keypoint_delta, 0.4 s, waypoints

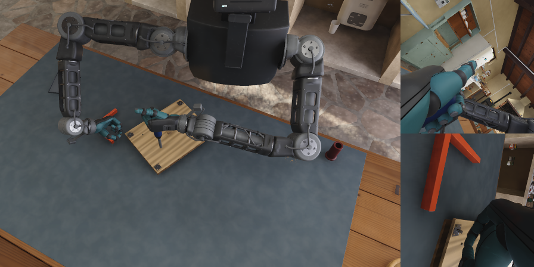R -330 1098 698, 77 59 -23, 11 24 96, 0, tips 18 39 105, 20 51 107, 7 43 67, -10 41 60. L -194 829 651, -67 -5 74, 74 4 67, 0, tips 65 -96 79, 22 -33 67, 5 -34 70, -11 -31 67. Base. Camera 1172, 0 84 54, 100 0 0

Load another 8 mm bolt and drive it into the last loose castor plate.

R564503450521457488527452488t499502500i500498499m500500500r500500501 L500499500500501500500501500t500500500i500498495m500496495r500498496 B500500500
